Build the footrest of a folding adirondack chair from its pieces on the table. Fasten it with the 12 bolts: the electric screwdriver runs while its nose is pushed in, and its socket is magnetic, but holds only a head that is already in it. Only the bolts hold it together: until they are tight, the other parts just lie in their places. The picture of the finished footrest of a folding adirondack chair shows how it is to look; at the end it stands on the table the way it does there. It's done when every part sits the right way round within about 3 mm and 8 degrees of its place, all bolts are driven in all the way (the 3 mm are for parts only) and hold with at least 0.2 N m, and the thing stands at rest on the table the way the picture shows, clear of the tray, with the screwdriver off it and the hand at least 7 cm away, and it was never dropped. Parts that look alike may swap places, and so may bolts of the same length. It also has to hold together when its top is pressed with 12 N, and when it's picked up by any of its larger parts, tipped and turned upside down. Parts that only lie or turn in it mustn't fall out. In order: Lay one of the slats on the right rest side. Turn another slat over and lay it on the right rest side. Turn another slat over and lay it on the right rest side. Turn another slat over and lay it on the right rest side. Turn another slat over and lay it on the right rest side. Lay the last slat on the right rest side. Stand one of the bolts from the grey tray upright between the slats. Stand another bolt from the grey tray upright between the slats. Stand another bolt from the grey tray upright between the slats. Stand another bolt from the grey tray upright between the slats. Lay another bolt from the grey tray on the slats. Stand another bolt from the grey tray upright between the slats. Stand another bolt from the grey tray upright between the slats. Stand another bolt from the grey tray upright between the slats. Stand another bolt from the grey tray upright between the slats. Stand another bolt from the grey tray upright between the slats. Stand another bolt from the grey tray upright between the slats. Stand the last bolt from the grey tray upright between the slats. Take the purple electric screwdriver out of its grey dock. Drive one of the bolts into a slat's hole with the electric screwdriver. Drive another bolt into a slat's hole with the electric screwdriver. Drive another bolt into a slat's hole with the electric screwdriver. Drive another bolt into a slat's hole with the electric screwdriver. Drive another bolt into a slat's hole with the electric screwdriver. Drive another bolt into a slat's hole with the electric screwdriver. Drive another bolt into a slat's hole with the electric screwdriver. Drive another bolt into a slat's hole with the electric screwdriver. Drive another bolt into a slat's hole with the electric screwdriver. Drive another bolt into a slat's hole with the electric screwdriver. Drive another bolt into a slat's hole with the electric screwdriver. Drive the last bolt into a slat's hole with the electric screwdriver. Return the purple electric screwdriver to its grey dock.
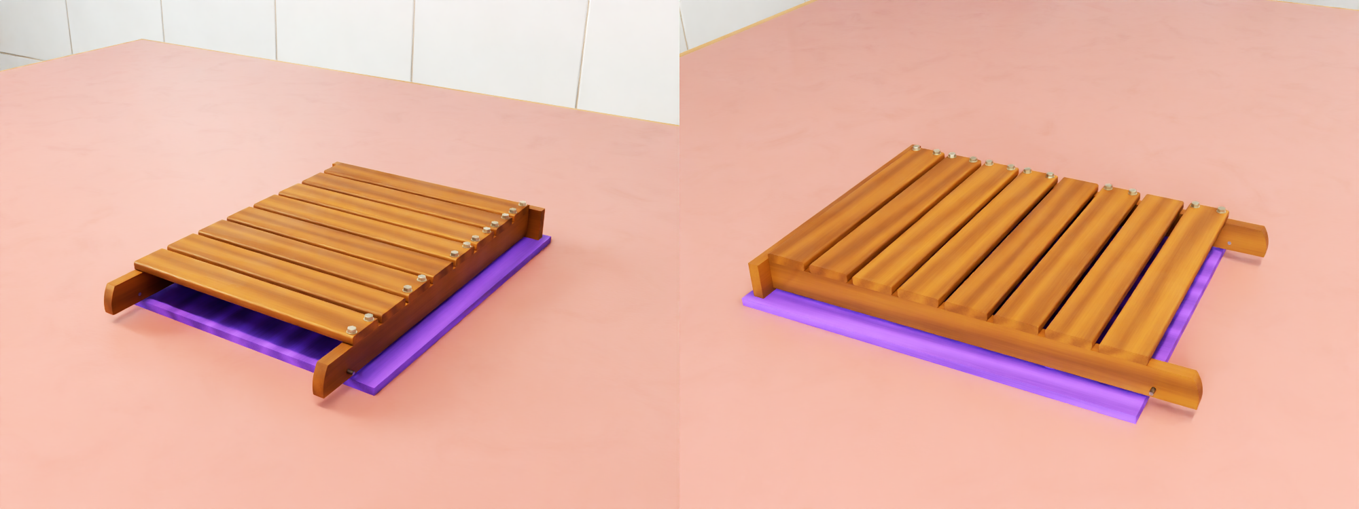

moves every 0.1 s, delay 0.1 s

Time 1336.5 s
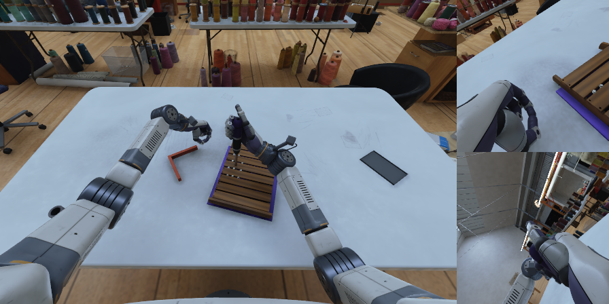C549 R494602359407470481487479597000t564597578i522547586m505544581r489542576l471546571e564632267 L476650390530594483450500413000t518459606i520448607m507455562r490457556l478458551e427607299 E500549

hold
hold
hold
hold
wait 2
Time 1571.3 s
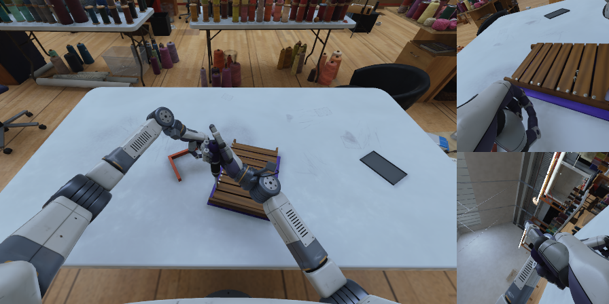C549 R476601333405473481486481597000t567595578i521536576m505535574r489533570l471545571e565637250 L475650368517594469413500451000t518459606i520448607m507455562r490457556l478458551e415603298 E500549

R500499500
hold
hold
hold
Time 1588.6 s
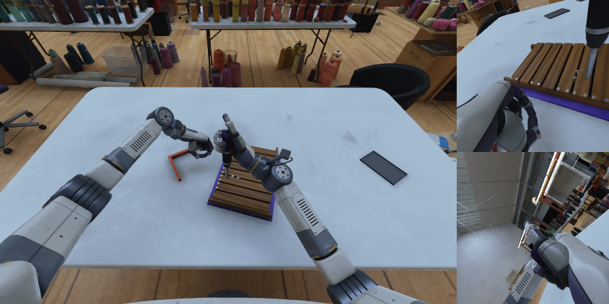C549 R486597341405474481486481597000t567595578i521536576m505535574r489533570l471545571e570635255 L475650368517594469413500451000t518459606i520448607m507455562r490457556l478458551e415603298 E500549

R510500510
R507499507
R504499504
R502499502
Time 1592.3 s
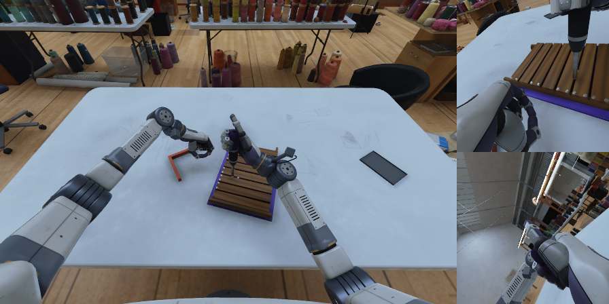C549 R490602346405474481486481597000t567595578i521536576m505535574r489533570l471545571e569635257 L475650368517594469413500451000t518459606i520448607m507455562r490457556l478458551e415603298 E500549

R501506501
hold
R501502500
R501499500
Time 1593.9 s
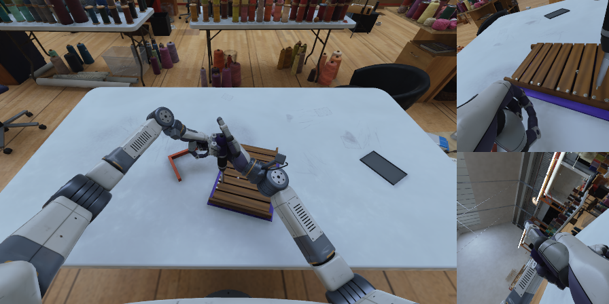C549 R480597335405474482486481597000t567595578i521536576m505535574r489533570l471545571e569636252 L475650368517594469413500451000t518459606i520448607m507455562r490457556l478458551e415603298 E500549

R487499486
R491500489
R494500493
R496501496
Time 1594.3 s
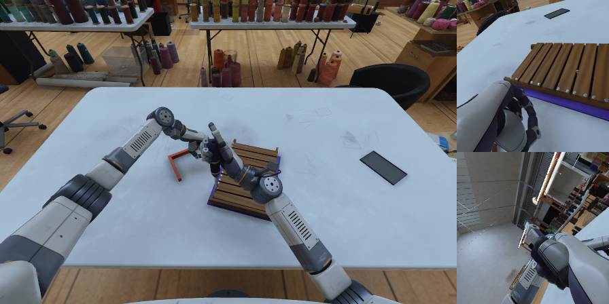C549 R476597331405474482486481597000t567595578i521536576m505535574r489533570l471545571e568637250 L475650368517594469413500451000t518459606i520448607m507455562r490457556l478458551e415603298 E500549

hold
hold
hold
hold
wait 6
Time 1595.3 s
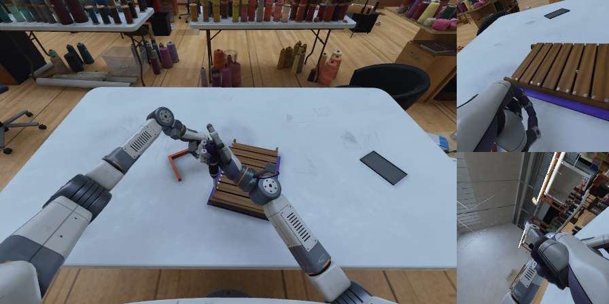C549 R475597330405474481486481597000t567595578i521536576m505535574r489533570l471545571e567637249 L475650368517594469413500451000t518459606i520448607m507455562r490457556l478458551e415603298 E500549

hold
hold
hold
hold
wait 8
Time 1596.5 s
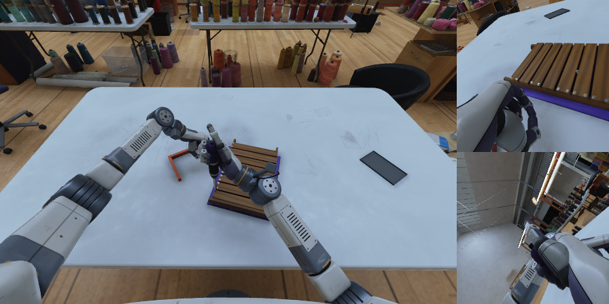C549 R475597330405474481486481597000t567595578i521536576m505535574r489533570l471545571e567637249 L475650368517594469413500451000t518459606i520448607m507455562r490457556l478458551e415603298 E500549

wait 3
R499500499
R499502499
R500504499e500500499
hold
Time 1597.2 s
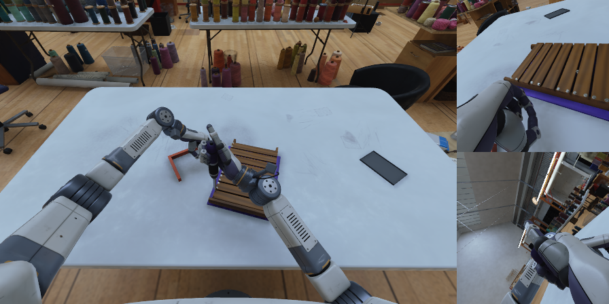C549 R475598330405474481486481597000t567595578i521536576m505535574r489533570l471545571e567637249 L475650368517594469413500451000t518459606i520448607m507455562r490457556l478458551e415603298 E500549

R500502500
R499502500
R499502500
R500502499
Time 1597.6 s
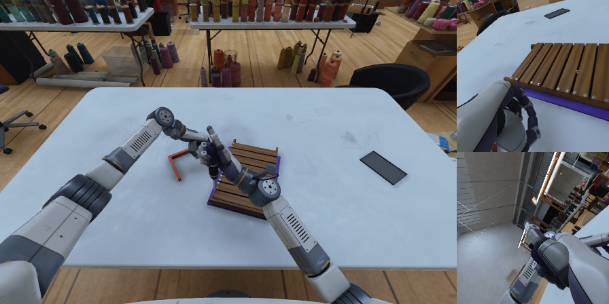C549 R475599330405474481486481597000t567595578i521536576m505535574r489533570l471545571e566637248 L475650368517594469413500451000t518459606i520448607m507455562r490457556l478458551e415603298 E500549

R500502499
R500503500
R500502500
R500503500
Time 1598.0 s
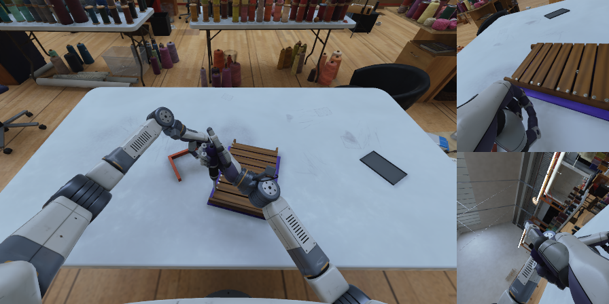C549 R475600330405474482486481597000t567595578i521536576m505535574r489533570l471545571e566637247 L475650368517594469413500451000t518459606i520448607m507455562r490457556l478458551e415603298 E500549

R500503500
R499503500
R500499500
hold
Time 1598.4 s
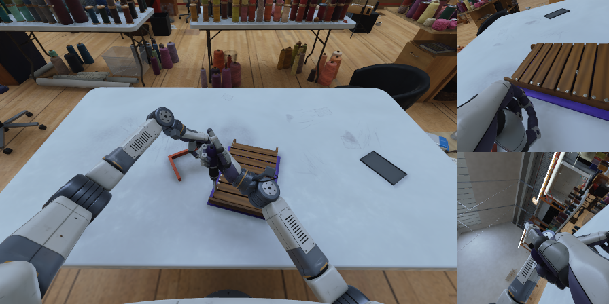C549 R475601330405474481486481597000t567595578i521536576m505535574r489533570l471545571e565637247 L475650368517594469413500451000t518459606i520448607m507455562r490457556l478458551e415603298 E500549

hold
hold
hold
hold
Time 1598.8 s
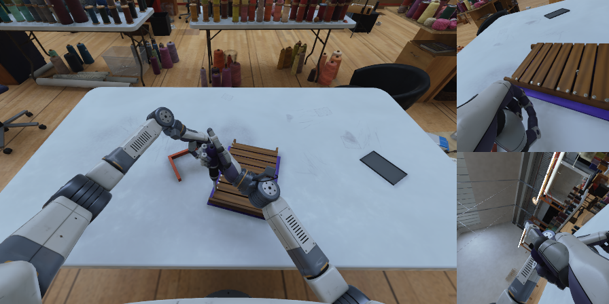C549 R475601330405474482486481597000t567595578i521536576m505535574r489533570l471545571e566637247 L475650368517594469413500451000t518459606i520448607m507455562r490457556l478458551e415603298 E500549

hold
hold
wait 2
R499501500
R498502499
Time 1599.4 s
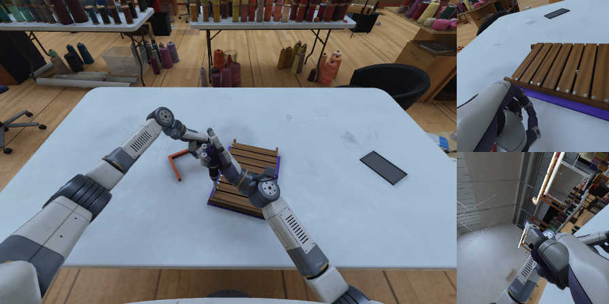C549 R475601330405474481486481597000t567595578i521536576m505535574r489533570l471545571e565637247 L475650368517594469413500451000t518459606i520448607m507455562r490457556l478458551e415603298 E500549

R498503498
hold
R499504499
hold
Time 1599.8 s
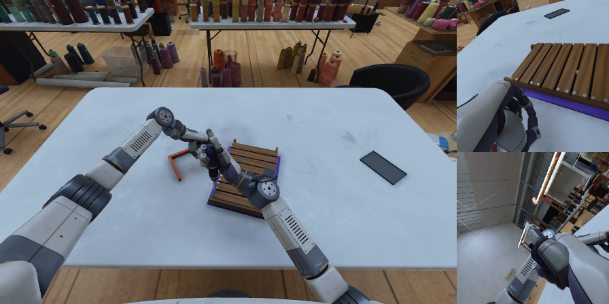C549 R474601329405475481486481597000t567595578i521536576m505535574r489533570l471545571e565637247 L475650368517594469413500451000t518459606i520448607m507455562r490457556l478458551e415603298 E500549

R499504500
hold
R499504500
hold
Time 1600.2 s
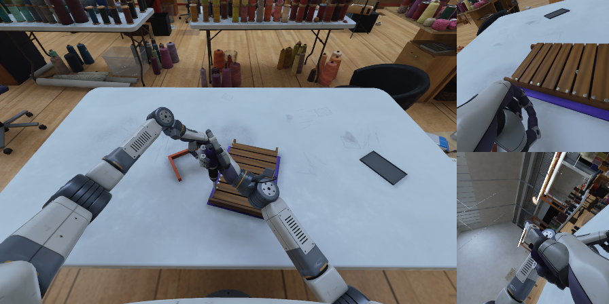C549 R474602329405475481486480597000t567595578i521536576m505535574r489533570l471545571e565638247 L475650368517594469413500451000t518459606i520448607m507455562r490457556l478458551e415603298 E500549

hold
R500504501
hold
hold
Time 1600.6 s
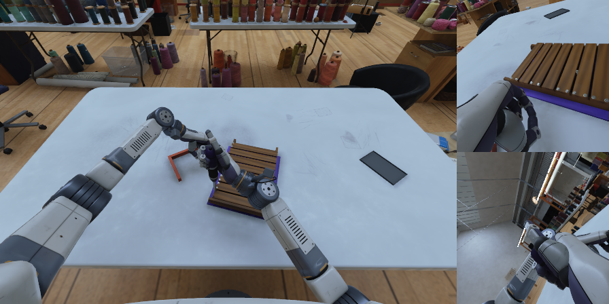C549 R474602329405475481486480597000t567595578i521536576m505535574r489533570l471545571e565638247 L475650368517594469413500451000t518459606i520448607m507455562r490457556l478458551e415603298 E500549

hold
hold
hold
R500504500
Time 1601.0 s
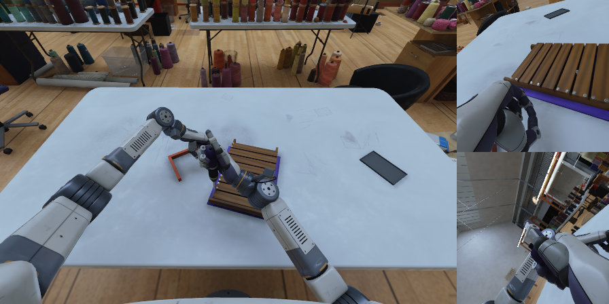C549 R474602329405475481486480597000t567595578i521536576m505535574r489533570l471545571e565638247 L475650368517594469413500451000t518459606i520448607m507455562r490457556l478458551e415603298 E500549

hold
hold
R500504501
hold
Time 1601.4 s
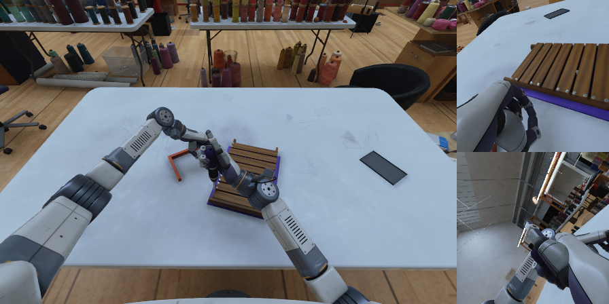C549 R474602329405475481486480597000t567595578i521536576m505535574r489533570l471545571e565638247 L475650368517594469413500451000t518459606i520448607m507455562r490457556l478458551e415603298 E500549

hold
hold
hold
hold
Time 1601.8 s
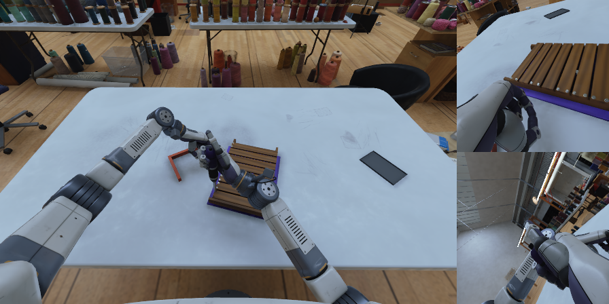C549 R474602329405475481486480597000t567595578i521536576m505535574r489533570l471545571e565638247 L475650368517594469413500451000t518459606i520448607m507455562r490457556l478458551e415603298 E500549

R500504500
hold
hold
R500504501
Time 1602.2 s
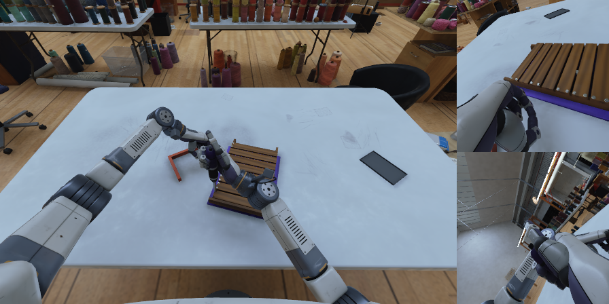C549 R474603329405475481486480597000t567595578i521536576m505535574r489533570l471545571e565638247 L475650368517594469413500451000t518459606i520448607m507455562r490457556l478458551e415603298 E500549

hold
hold
R500504500
hold
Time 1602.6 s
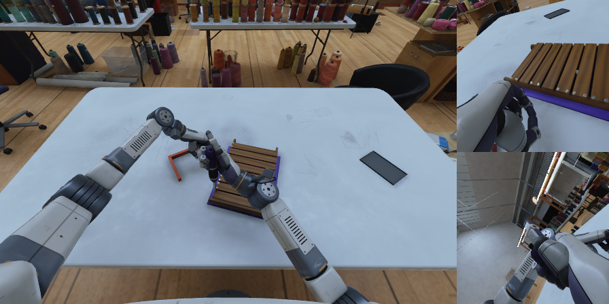C549 R474603329405475481486480597000t567595578i521536576m505535574r489533570l471545571e565638247 L475650368517594469413500451000t518459606i520448607m507455562r490457556l478458551e415603298 E500549

hold
R501504501
hold
hold
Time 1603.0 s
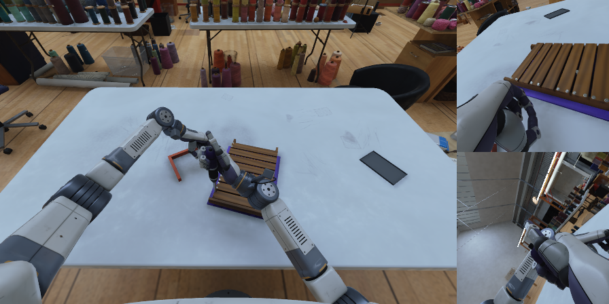C549 R474603329405475481486480597000t567595578i521536576m505535574r489533570l471545571e565638247 L475650368517594469413500451000t518459606i520448607m507455562r490457556l478458551e415603298 E500549

R500504500
hold
hold
R500504501
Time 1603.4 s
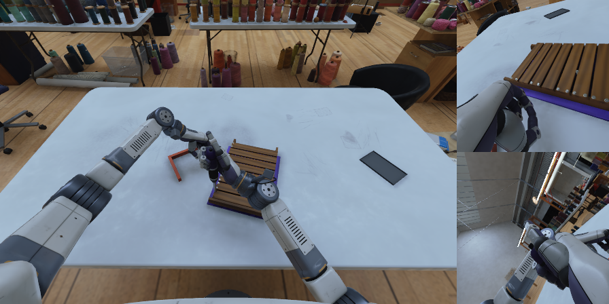C549 R474603329405475481486480597000t567595578i521536576m505535574r489533570l471545571e564638246 L475650368517594469413500451000t518459606i520448607m507455562r490457556l478458551e415603298 E500549

hold
hold
hold
hold
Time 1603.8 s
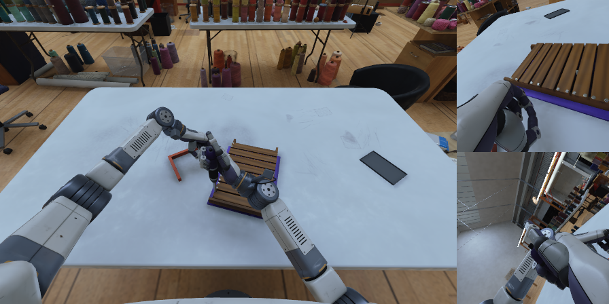C549 R474603329405475481486480597000t567595578i521535576m505534573r489533570l471545571e564638247 L475650368517594469413500451000t518459606i520448607m507455562r490457556l478458551e415603298 E500549

hold
Rr499502493
hold
hold
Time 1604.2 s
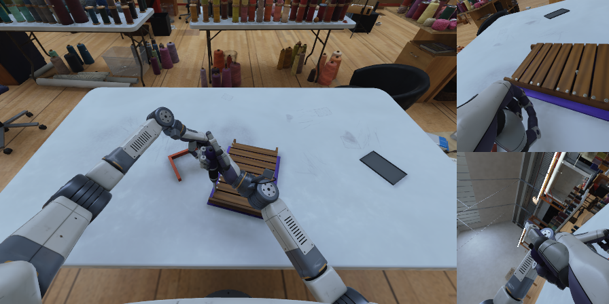C549 R474603329405475481486480597000t567595578i521536576m505534573r489533570l471545571e564638247 L475650368517594469413500451000t518459606i520448607m507455562r490457556l478458551e415603298 E500549

hold
hold
hold
hold
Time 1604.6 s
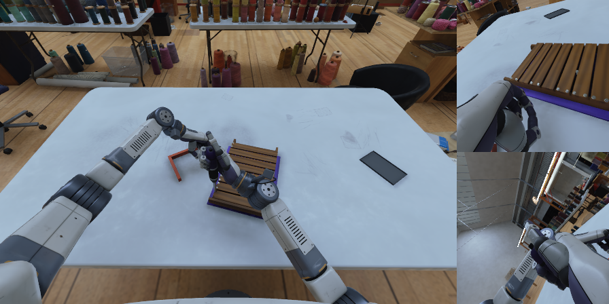C549 R474603329405475481486480597000t567595578i521536576m505534573r488533570l471545571e564638247 L475650368517594469413500451000t518459606i520448607m507455562r490457556l478458551e415603298 E500549

hold
hold
hold
hold
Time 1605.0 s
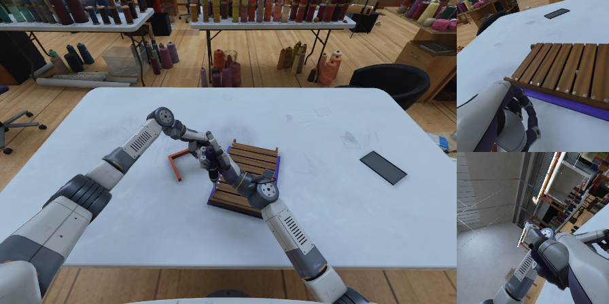C549 R474603329405475481486480597000t567595578i521536576m505534573r488533570l471545571e564638247 L475650368517594469413500451000t518459606i520448607m507455562r490457556l478458551e415603298 E500549

hold
hold
hold
hold
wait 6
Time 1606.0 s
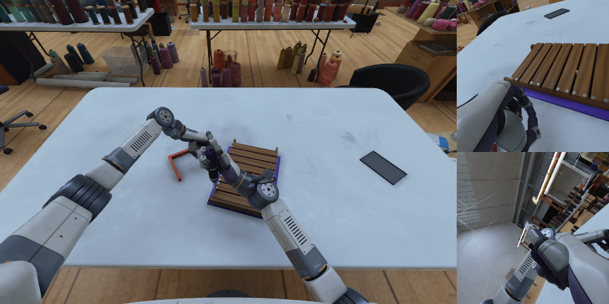C549 R474603329405475481486480597000t567595578i521536576m505534573r488533570l471545571e564638247 L475650368517594469413500451000t518459606i520448607m507455562r490457556l478458551e415603298 E500549

hold
hold
hold
hold
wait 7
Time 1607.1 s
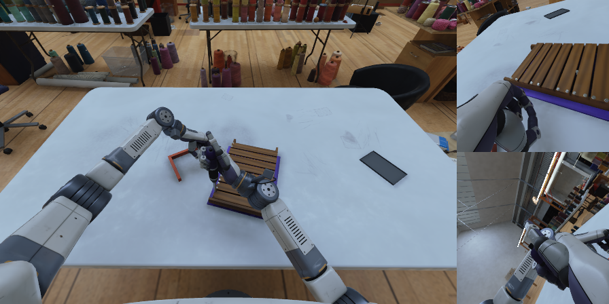C549 R474603329405475481486480597000t567595578i521536576m505534573r488533570l471545571e564638247 L475650368517594469413500451000t518459606i520448607m507455562r490457556l478458551e415603298 E500549

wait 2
R503501505497500503500
R508499512494500505500
R513497521489500507500
R516498527485500509500
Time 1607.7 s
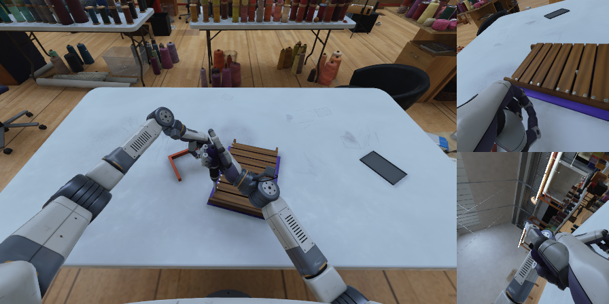C549 R476602332406471482486485598000t567595578i521536576m505534573r488533570l471545571e564638247 L475650368517594469413500451000t518459606i520448607m507455562r490457556l478458551e415603298 E500549

R518500531483500510500
R519502531483500511500
R517503527485501510500
R514503522488501508500
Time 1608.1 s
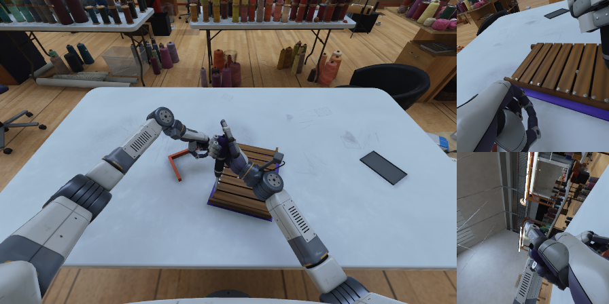C549 R484602345412454492487507599000t567595578i521536576m505534573r488533570l471545571e565637252 L475650368517594469413500451000t518459606i520448607m507455562r490457556l478458551e415603298 E500549

R508501514492500504500
R504498507
R498492498502500499500
R493486489507500496500
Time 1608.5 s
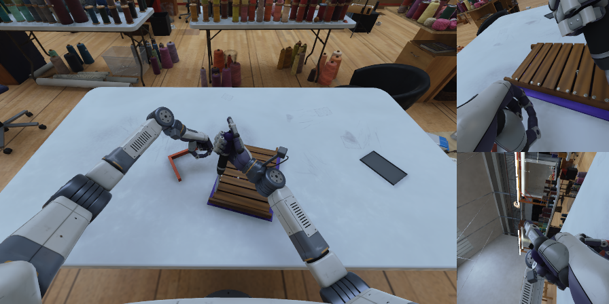C550 R486602349413450495487514598000t567595578i521536576m505534573r488533570l471545571e566636254 L475650368517594469413500451000t518459606i520448607m507455562r490457556l478458551e415603298 E500549

R495486487510500495500
R504492492510500494500
R514497497511500493500e512498502
R520498499513500492500
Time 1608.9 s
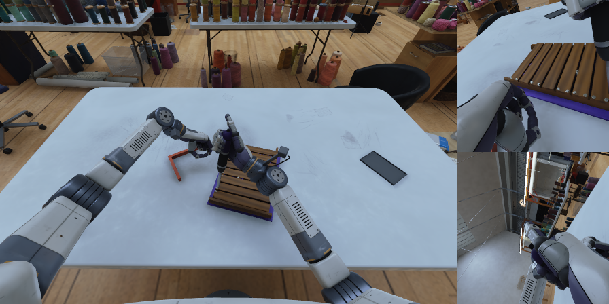C549 R487598345410459489487501599000t567595578i521536576m505534573r488533570l471545571e569636254 L475650368517594469413500451000t518459606i520448607m507455562r490457556l478458551e415603298 E500549

R521497499514500492500
R518496499513500492500
R513496499510500493500
R509497500507500495500
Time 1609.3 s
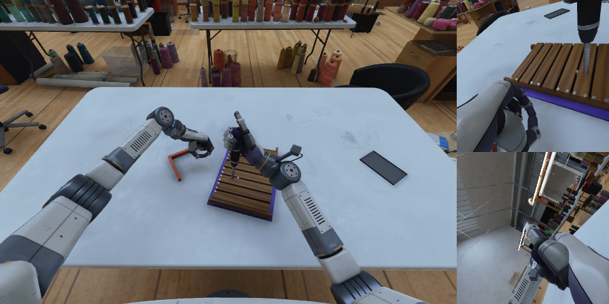C549 R494597344406470483487485598000t567595578i521536576m505534573r488533570l471545571e573634255 L475650368517594469413500451000t518459606i520448607m507455562r490457556l478458551e415603298 E500549

R506499500505500497500
R504499500
hold
hold
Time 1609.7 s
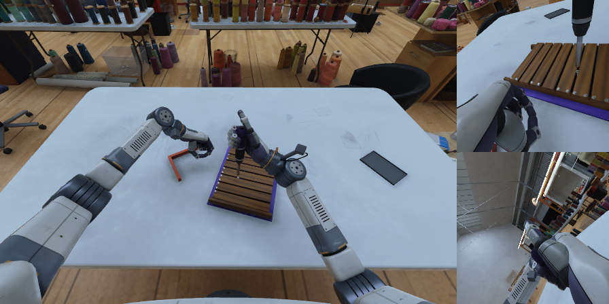C549 R495597344405473482487481597000t567595578i521536576m505534573r488533570l471545571e574634255 L475650368517594469413500451000t518459606i520448607m507455562r490457556l478458551e415603298 E500549

hold
R500500499501500499500
hold
R500499500
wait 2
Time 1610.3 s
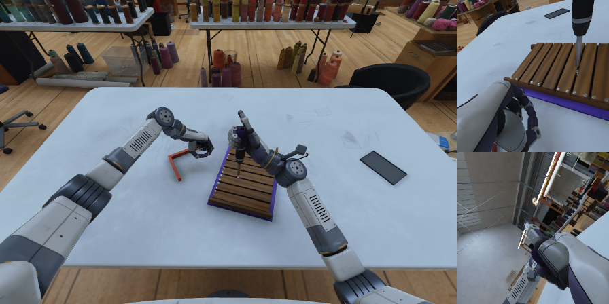C549 R496597344405474482486481597000t567595578i521536576m505534573r488533570l471545571e574634255 L475650368517594469413500451000t518459606i520448607m507455562r490457556l478458551e415603298 E500549

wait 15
R500501499
R499505499
R499509499
R499509499
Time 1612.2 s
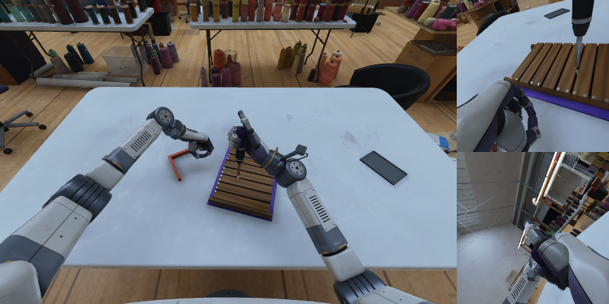C549 R495598344405474481486481597000t567595578i521536576m505534573r488533570l471545571e573635255 L475650368517594469413500451000t518459606i520448607m507455562r490457556l478458551e415603298 E500549

R500508499
R500506499
R500505499
R499504499
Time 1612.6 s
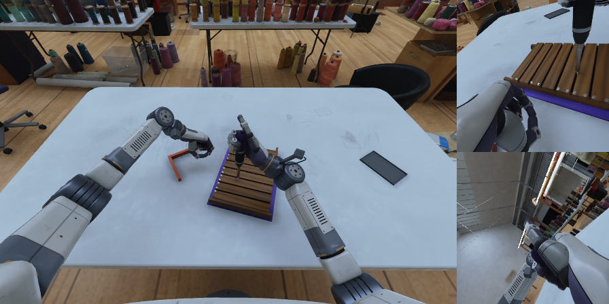C549 R495601344405474482486481597000t567595578i521536576m505534573r488533570l471545571e572635254 L475650368517594469413500451000t518459606i520448607m507455562r490457556l478458551e415603298 E500549

R499505500
R499506501
R500506502
hold
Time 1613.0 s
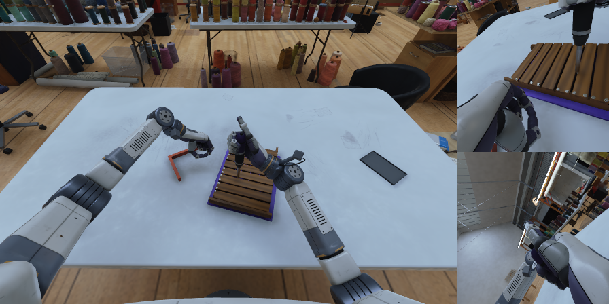C549 R495602344405474481486480597000t567595578i521536576m505534573r488533570l471545571e572635254 L475650368517594469413500451000t518459606i520448607m507455562r490457556l478458551e415603298 E500549

hold
R500501500
R499497501
R500494501
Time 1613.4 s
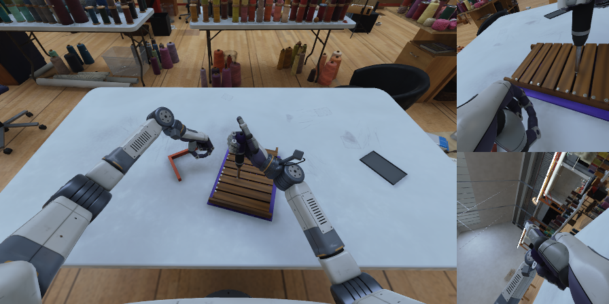C549 R495602344405475481486480597000t567595578i521536576m505534573r488533570l471545571e572635254 L475650368517594469413500451000t518459606i520448607m507455562r490457556l478458551e415603298 E500549

R500491501e505498503
R499486498
R495485495
R489490489
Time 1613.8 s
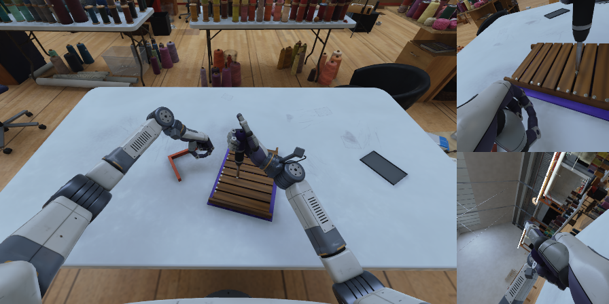C550 R495599344405474482486481597000t567595578i521536576m505534573r488533570l471545571e573634255 L475650368517594469413500451000t518459606i520448607m507455562r490457556l478458551e415603298 E500549

R484496484
R481500482
R481500482500500500500
R480499482
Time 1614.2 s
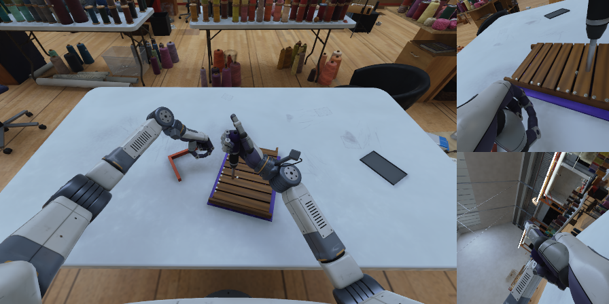C549 R488597338405474482486481597000t567595578i521536576m505534573r488533570l471545571e572636251 L475650368517594469413500451000t518459606i520448607m507455562r490457556l478458551e415603298 E500549

R480500482
R480500482
R480501483
R481500484
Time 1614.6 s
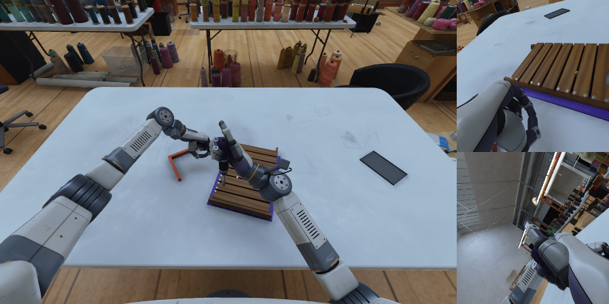C549 R481597331405473482486481597000t567595578i521536576m505534573r488533570l471545571e569637247 L475650368517594469413500451000t518459606i520448607m507455562r490457556l478458551e415603298 E500549

R482500485e498501496
R487500488
R491500492
R495499495
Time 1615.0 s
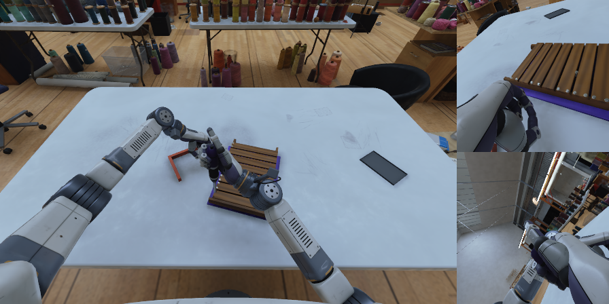C549 R475597326405473482486481597000t567595578i521536576m505534573r488533570l471545571e568637246 L475650368517594469413500451000t518459606i520448607m507455562r490457556l478458551e415603298 E500549

hold
hold
R500500500
hold
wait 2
